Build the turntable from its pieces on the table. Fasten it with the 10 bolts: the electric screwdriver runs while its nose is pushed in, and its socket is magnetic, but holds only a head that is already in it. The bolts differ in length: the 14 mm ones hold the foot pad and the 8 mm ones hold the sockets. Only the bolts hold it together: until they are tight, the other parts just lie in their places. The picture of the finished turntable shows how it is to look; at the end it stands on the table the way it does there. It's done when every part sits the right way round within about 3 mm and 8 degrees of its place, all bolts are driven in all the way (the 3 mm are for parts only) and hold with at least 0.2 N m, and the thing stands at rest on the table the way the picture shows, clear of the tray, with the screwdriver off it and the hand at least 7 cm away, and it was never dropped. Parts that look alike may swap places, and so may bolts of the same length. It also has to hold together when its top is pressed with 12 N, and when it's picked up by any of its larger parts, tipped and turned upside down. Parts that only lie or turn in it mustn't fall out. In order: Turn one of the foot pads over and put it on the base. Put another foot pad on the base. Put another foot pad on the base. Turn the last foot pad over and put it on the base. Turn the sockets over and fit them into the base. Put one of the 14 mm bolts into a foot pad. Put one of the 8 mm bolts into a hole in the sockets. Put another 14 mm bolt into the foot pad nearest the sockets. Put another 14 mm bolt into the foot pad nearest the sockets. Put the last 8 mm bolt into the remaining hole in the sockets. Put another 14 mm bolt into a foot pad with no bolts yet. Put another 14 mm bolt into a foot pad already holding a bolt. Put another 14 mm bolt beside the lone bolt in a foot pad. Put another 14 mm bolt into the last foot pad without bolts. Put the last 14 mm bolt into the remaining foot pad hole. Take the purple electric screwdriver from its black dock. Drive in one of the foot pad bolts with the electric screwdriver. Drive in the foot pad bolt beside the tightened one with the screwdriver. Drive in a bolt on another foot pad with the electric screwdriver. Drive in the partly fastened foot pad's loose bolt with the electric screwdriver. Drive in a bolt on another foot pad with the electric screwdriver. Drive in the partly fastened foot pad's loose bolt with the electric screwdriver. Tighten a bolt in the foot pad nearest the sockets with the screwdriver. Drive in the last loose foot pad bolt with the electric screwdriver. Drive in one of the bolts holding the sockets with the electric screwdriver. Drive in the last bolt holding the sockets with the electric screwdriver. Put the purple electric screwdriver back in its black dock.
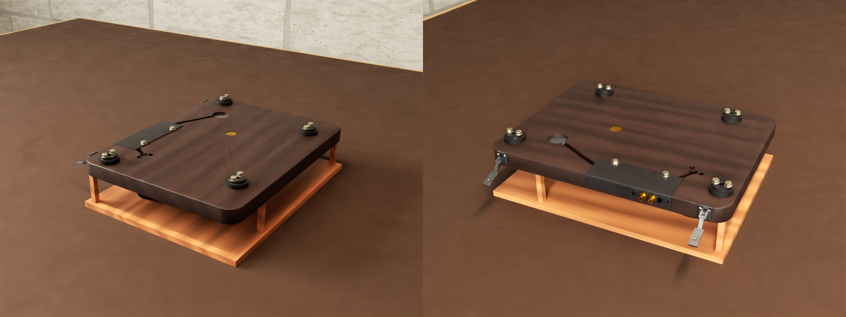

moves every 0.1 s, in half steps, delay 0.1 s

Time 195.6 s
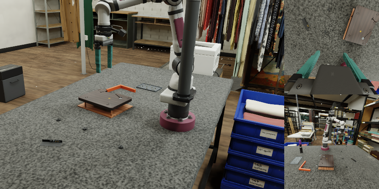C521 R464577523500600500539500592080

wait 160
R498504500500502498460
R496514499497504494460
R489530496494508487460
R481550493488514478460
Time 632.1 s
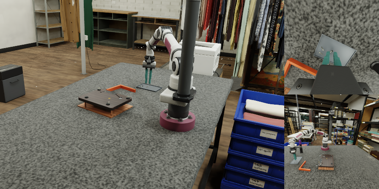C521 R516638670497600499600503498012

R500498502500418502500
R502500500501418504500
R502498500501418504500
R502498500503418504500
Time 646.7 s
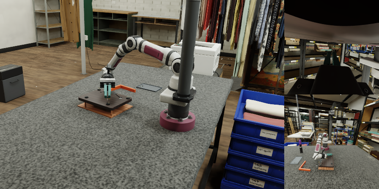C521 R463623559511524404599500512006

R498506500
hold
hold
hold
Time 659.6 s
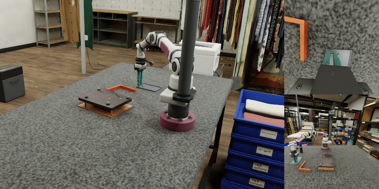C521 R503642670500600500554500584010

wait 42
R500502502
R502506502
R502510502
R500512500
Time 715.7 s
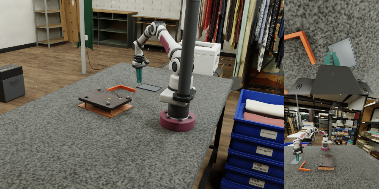C521 R499634662510599510577486562006

R424468419503432459500
R424468419505430459500
R429472422507430458500
R431476422507432458500
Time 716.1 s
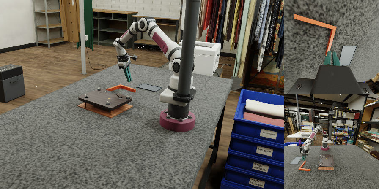C521 R483627646530592525531466589006

R431476422509432458500
R435480421512432460500
R437484421514432459500
R437486421516434459500
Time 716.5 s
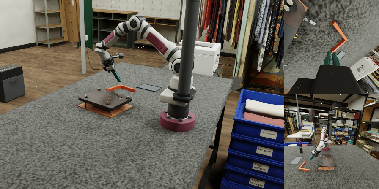C521 R469623629538578550474457587006

R436486419518434459500
R436488417520434460500
R436488417522434460500
R438490417524434462500
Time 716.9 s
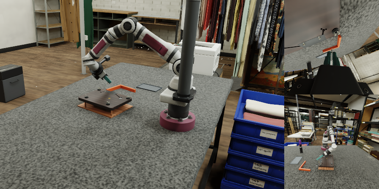C521 R455620612527559576426463556006

R440494417526434463500
R442498416528434463500
R444502414531436465500
R449508421528442471500
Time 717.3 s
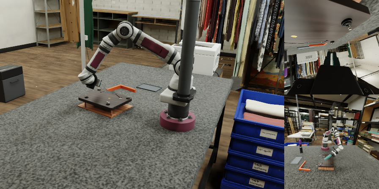C521 R442618594500538593402481508006

R456516430523450478500
R470522450516466485500
R481526471511478490500
R490522487505490495500
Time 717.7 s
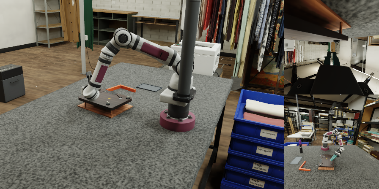C521 R435621581476526594403496476006

R495514495
R500508500
hold
hold
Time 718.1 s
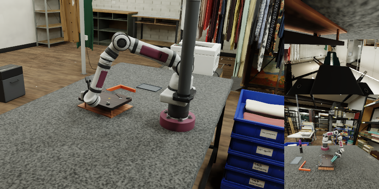C521 R433625580473524593404499472006

hold
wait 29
R498502498
hold
hold
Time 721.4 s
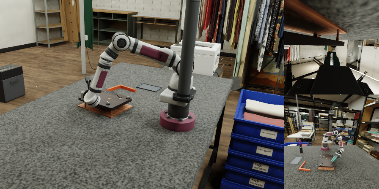C521 R433625579473524593404499472006

R500502500
R500504500
hold
R500504500
R500506500
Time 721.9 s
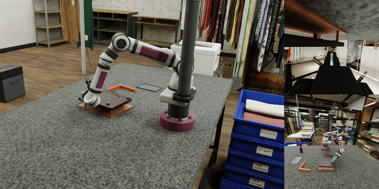C521 R433625579473524593404499472006

R500508500
R500508500
R500508500
R500506500500498500506
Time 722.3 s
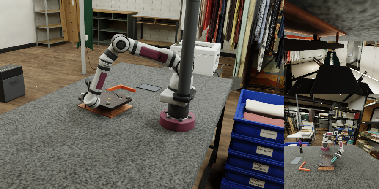C521 R433627579473524593404499472006

hold
hold
hold
hold
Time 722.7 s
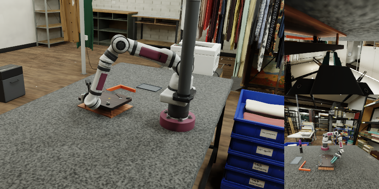C521 R433628579472524593404499471012

hold
hold
hold
hold
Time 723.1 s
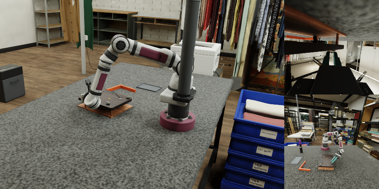C521 R433628579472524593404499471012

hold
hold
hold
hold
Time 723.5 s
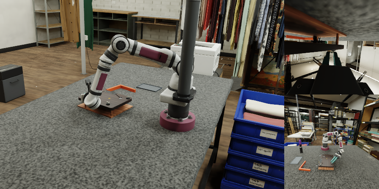C521 R433628579472524593404499471012

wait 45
R500498500
R500492500
R504480501500502500500
R511464502500504498500
R519444507500508498500
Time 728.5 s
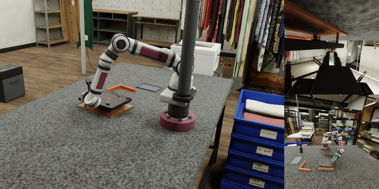C521 R434625580473524593404499472012

R530428511497512496540
R544418519497518496540
R553410526497524496540
R560412533493526497531
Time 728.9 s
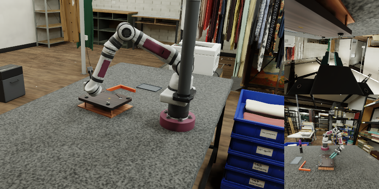C521 R439612582480526594402500479025

R565414536491528497500
R569416536490532500500
R571418535486534502500
R572422535482534503500
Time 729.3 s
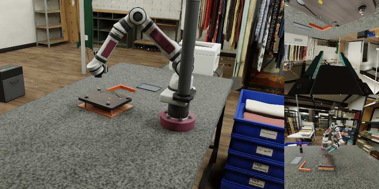C521 R452594589498533594400501498056

R575426537481534505500
R577428536479536509500
R579432538476538512500
R583436537472540515500
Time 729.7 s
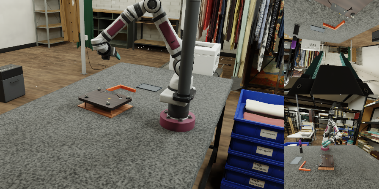C521 R470576597520549585403497525056

R583440535470540515500
R583444537470540517500
R586448541469540521500
R588456544469540521500
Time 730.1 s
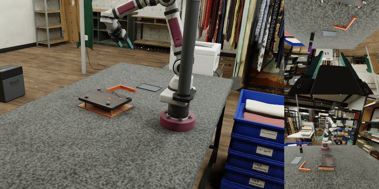C521 R487564605533570564414494551056

R590462544471540521500
R588472544473538521500
R586480543473536523500
R584488543475534522500
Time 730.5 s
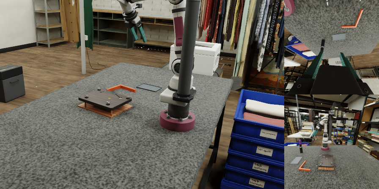C521 R506557614534587537432495573056

R582492542477532520500
R580498542477530522500
R577504540478528524500
R577512540479526524500
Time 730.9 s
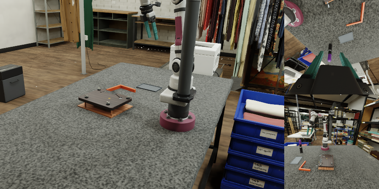C521 R523556623523596513451500587056

R578520542480526526500
R582528543480524529500
R584536545483522531500
R584544545485522533500
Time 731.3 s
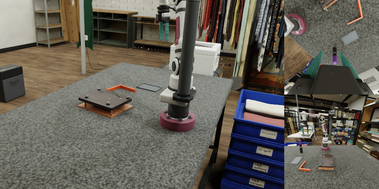C521 R539561631503600495466505594056

R587552547488520536500
R586556545492518538500
R586560545494518539500
R582566543498516541500
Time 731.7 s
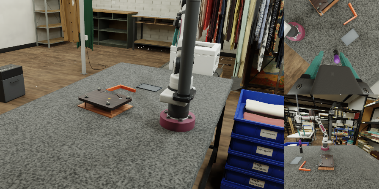C521 R554570639479597488476507597056

R577576540500514538500
R566584534503512534500
R553588530504510528500
R536590523505506519500
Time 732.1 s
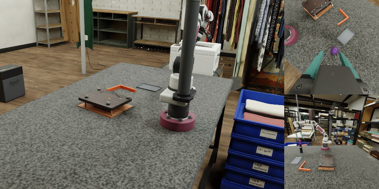C521 R570585646451587490485503599056

R516588514504504512500
R492578503
R475562496
R465540496
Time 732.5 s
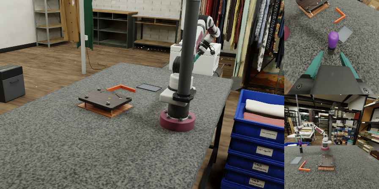C521 R572604649442581493488500599056

R465522496
R473510496500502500500
R485504496
hold
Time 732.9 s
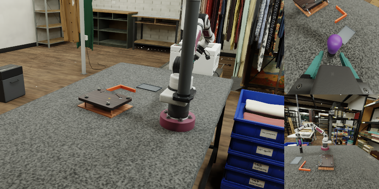C521 R566608648442581494489499599056

hold
R500502500
hold
R500500500
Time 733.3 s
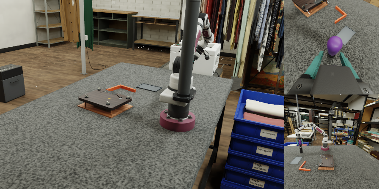C521 R566609648442581494489499599056

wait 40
R498500500
R492502499
R486504498500498498500
R480504499
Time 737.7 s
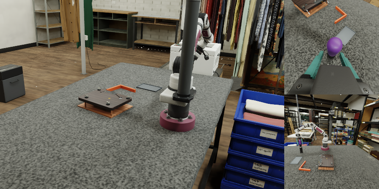C521 R564609648443582494488499599056

R480504499
R484502501
R492502499500500500460
R496500499500500500460
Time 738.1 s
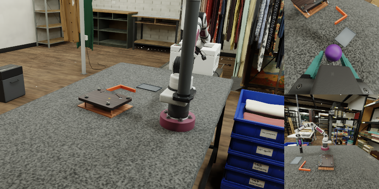C521 R561610648443582493488500599051

R498500500500500500460
R500500500500500500464
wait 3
R500496500
R500490500
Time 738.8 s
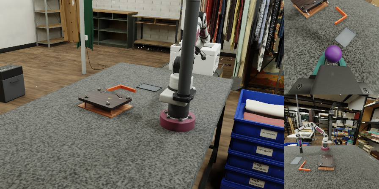C521 R561610648443582493488500599033

R500476500
R500462500
R500446500
R500432500
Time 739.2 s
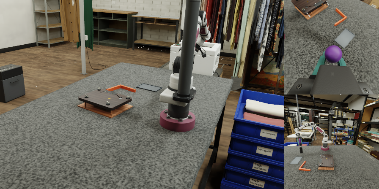C521 R561604648443582493488500599033

R500422500
R500420500
R500424500
R500436500
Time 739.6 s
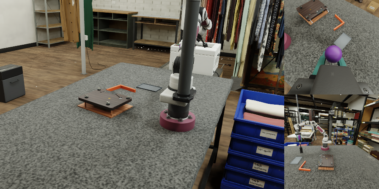C521 R561588648444582494488500599033

R500454500
R500472500
R500488500
R500496500
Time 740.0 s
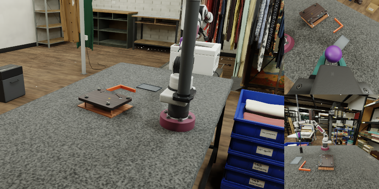C521 R561580648443582493488500599033

hold
hold
R500498500
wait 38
R496498499
R489500492498498502500
R473502482496496503500
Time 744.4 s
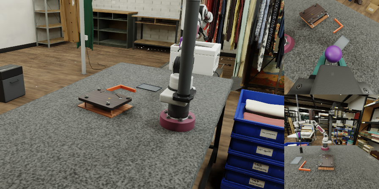C521 R560580647443582493487500599033

R452502469494492503500
R434502456494488503500
R422504444492484503500
R415506435492482501500
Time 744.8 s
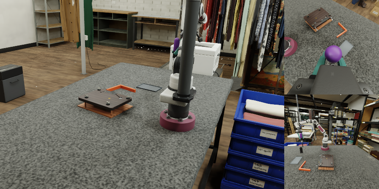C521 R549581640442581487481503598033

R414506429492482501500
R415506425494480503500
R415508425496478503500
R415508427496478501500
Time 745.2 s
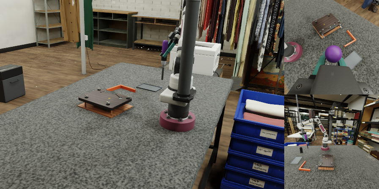C521 R529583624444579475467506594033

R417506424498476500500
R419504422500474500500
R420504422500472500500
R420506420502472502500
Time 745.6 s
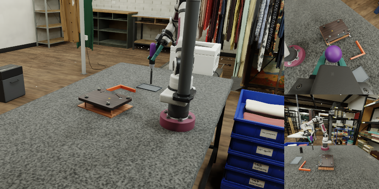C521 R511585608451580465450507586033

R424512417504470501500
R428514416505468503500
R428512416505466503500
R435510421507468503500
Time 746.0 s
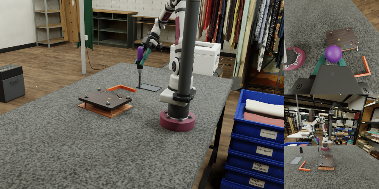C521 R496588590459581458432503573033

R448508431505474503500
R463506449503482504500
R477504471503488504500
R490502487
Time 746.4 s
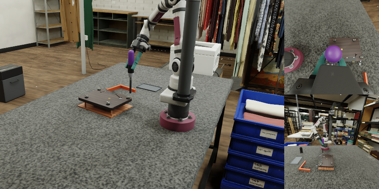C521 R487590579464582455422500562033

R497500496500498500500
hold
hold
R500498500
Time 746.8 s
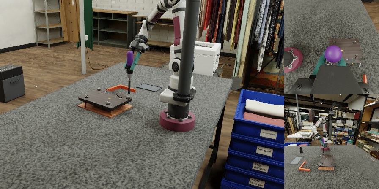C521 R487590579465582455421500562033

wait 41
R498500500
R498504500
R498508500
R498510500
R498510500
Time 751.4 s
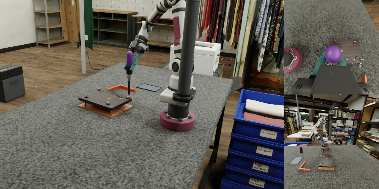C521 R486592579465582455421500562033

R500506500
R500502500
R500502500
R500504500
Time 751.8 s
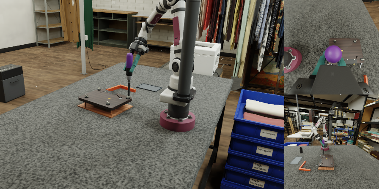C521 R486593579465582455421500562033

R500504500
R500504500
R500504500
R500502500
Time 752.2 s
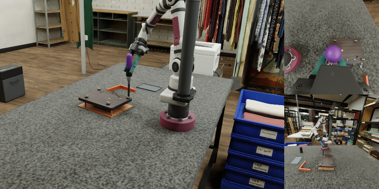C521 R486594579465582455421500562033

R502502500
R502504500
R502506500
R502508500
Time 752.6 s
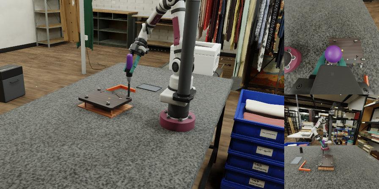C521 R486594579465582455421500562033

R500508500
R500510500
hold
hold
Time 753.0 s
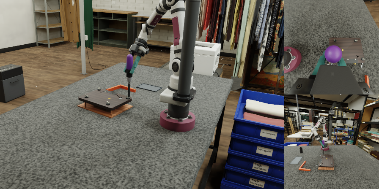C521 R487595579465582455421500562033

hold
hold
hold
hold
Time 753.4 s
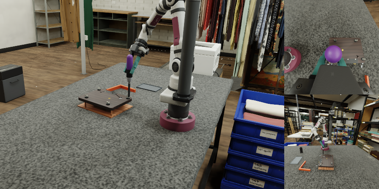C521 R487595579465582455421500562033

R500506500
hold
R500508500
hold
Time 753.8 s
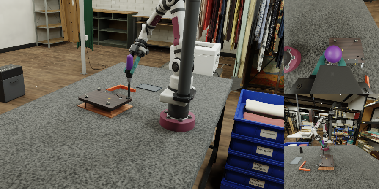C521 R487595579465582455421500562033

hold
hold
hold
R500506498
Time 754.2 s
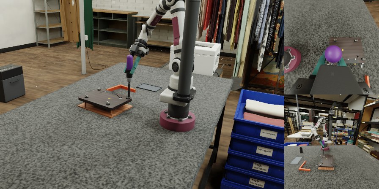C521 R487596579465582455421500562033

hold
hold
R500506500
hold
